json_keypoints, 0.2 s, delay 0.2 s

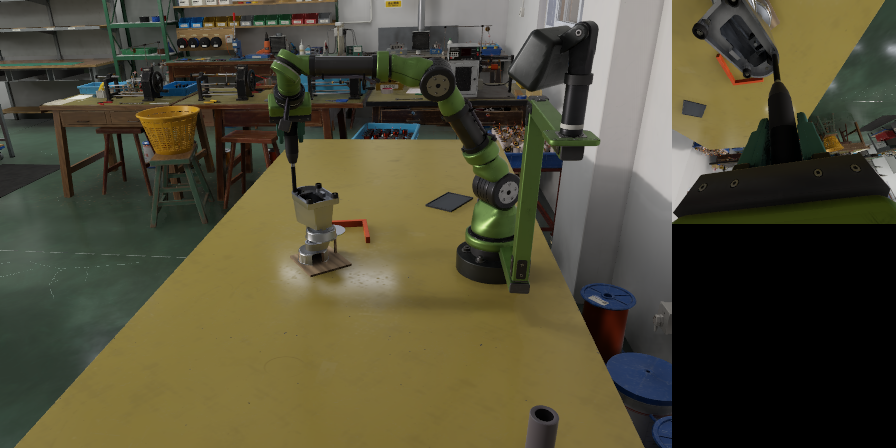R 494 -7 337, 17 -55 -82, 96 28 1, 37. Camera 173 1244 648, 16 -91 -39, -99 -16 -4
{"arm": {"points": [474.3, 58.8, 435.2, 467.1, -15.4, 337.0, 521.6, 0.5, 337.4]}}

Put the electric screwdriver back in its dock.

{"arm": {"points": [474.3, 59.3, 429.8, 484.3, -9.0, 331.2, 503.7, -3.4, 331.3]}}
